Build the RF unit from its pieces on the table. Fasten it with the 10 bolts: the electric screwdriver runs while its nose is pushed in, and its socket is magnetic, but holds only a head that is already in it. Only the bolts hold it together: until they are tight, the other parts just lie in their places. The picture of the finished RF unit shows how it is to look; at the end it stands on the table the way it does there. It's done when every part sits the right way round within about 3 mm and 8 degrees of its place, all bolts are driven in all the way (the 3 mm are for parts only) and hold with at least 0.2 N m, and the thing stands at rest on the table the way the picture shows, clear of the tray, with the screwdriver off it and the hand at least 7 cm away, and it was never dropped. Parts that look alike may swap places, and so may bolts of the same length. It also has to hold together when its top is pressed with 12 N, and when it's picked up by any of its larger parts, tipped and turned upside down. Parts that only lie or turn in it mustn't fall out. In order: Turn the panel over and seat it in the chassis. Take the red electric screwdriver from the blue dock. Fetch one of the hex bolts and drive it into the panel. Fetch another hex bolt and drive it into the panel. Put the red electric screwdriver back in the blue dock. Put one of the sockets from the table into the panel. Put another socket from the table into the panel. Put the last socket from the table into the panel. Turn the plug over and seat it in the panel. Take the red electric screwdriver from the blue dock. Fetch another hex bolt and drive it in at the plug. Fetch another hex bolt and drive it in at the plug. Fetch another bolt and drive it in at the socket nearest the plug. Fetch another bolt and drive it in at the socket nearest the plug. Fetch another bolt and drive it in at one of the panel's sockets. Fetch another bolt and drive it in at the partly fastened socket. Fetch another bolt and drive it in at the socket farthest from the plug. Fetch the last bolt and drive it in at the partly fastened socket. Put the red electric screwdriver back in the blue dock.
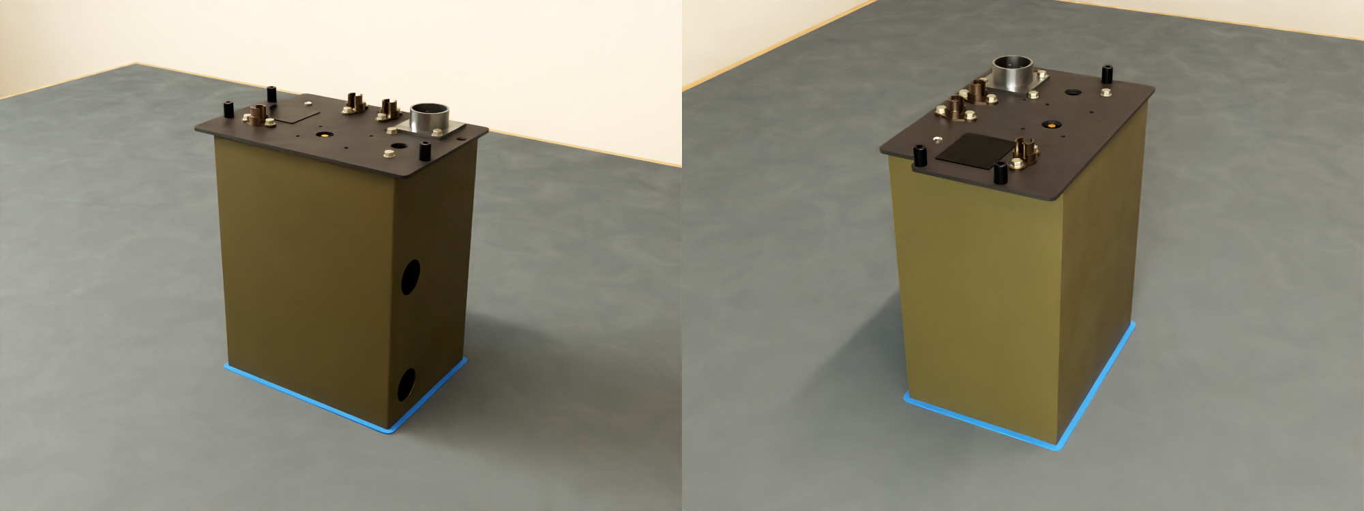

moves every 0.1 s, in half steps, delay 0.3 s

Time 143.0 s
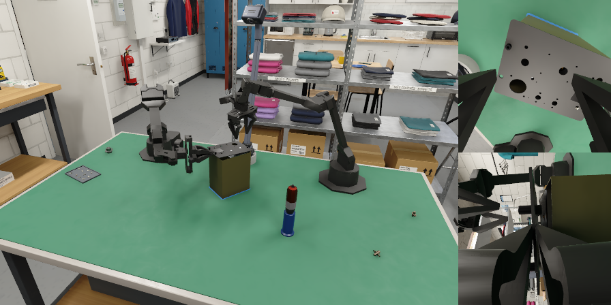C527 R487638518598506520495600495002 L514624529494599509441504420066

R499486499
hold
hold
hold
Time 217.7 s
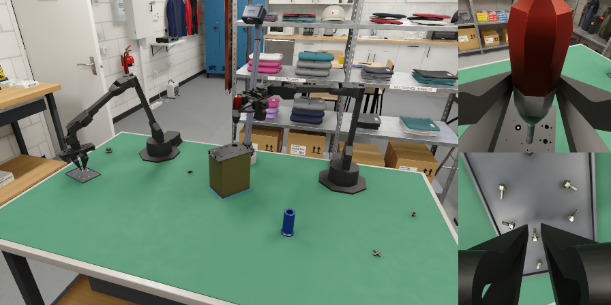C527 R325682562497600500430498428011 L508600533429528435431491572033

hold
hold
hold
hold
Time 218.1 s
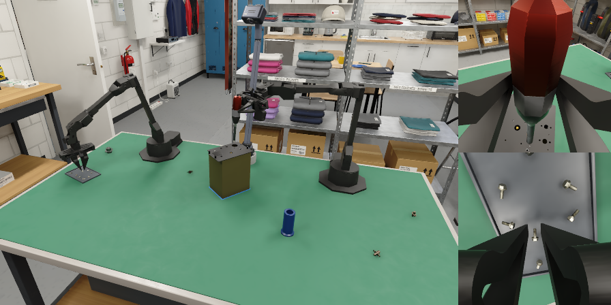C527 R325682562497600500430498428011 L508601533429528436431491572033

hold
hold
hold
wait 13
L509472492
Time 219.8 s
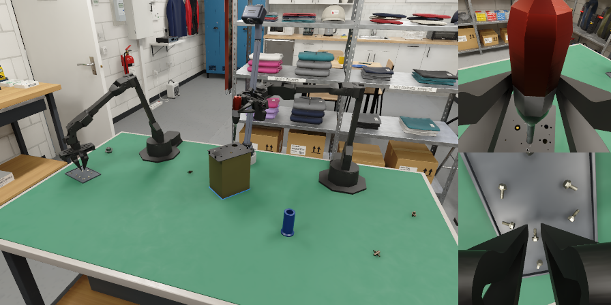C527 R325683562497600500430498428011 L508601533429528436431491572033

L509482492
L507488493
L506492492
L505492493
L505494493
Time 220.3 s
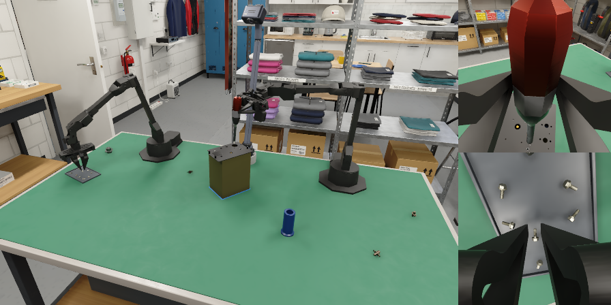C527 R325683562497600500430498428011 L508602533429528436431491572033

L505494493
L503494494
L502492493
L502490493
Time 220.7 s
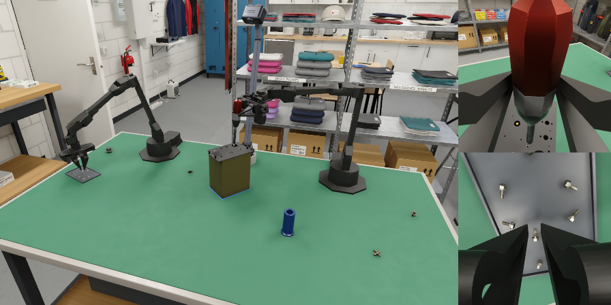C527 R325683562497600500430498428011 L508605532429528436431490572033

L502488496
L503488494
L505482493
L507478493
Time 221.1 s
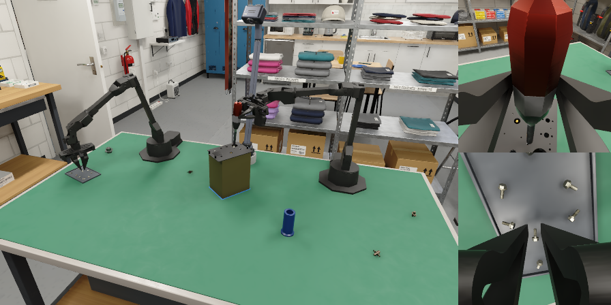C527 R325683562497600500430498428011 L508607532428528436432490572033

L505474493
L505472493
L504478496
L506486500
L504488502
L501488501
L499488501
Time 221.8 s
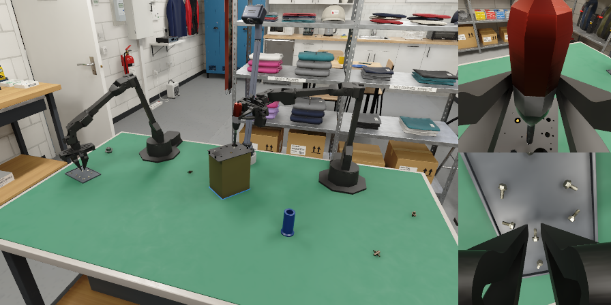C527 R325683562497600500430498428011 L508607532428527436432490572033

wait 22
L500486500
L501486499
L501482499
L501478499
L504474499
R493490498 L510472496
L511472498
L510470502
L507468499
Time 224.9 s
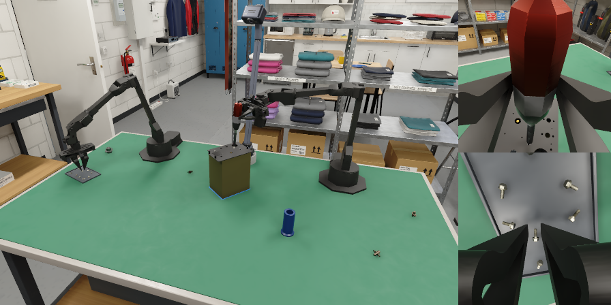C527 R325683562497600500430498428011 L508607532428526435431490572033

L506470497
L503474500
L500478503
L500478500
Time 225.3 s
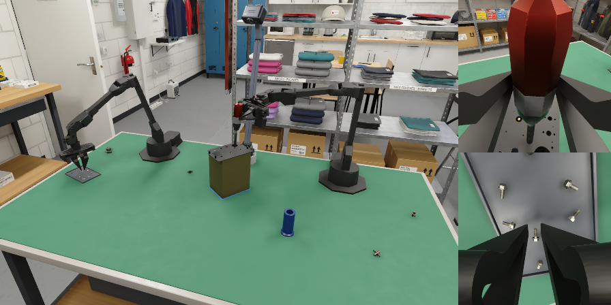C527 R325683562497600500430498428011 L509608532429528435431491572033

L499474496
L502472493
L506468489
L509466489
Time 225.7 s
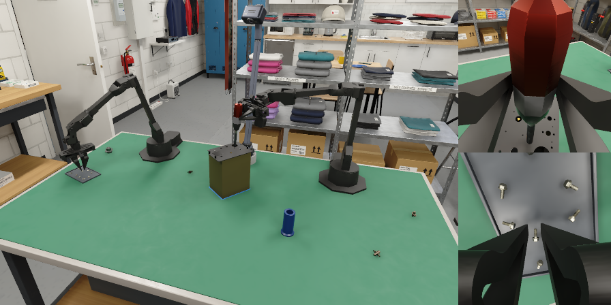C527 R325683562497600500430498428011 L509608532429528435431490572033

L510462490
L509466495
L508474500
L506474503
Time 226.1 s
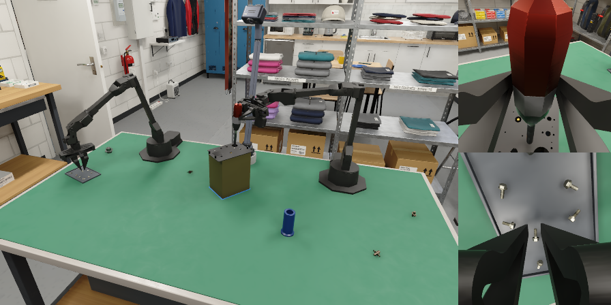C527 R325683562497600500430498428011 L508608532429528436432491572033

L501470507
L500466503
L500462497
L503466494
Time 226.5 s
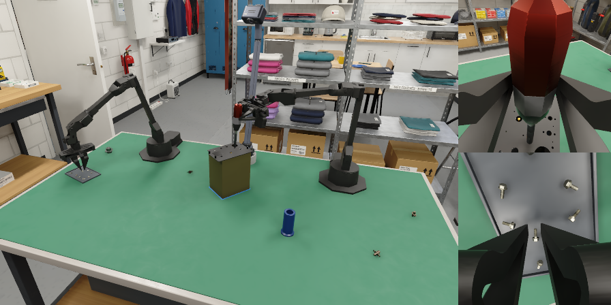C527 R325683562497600500430498428011 L509608532429528435431490572033

L506474495
L507476493
hold
hold
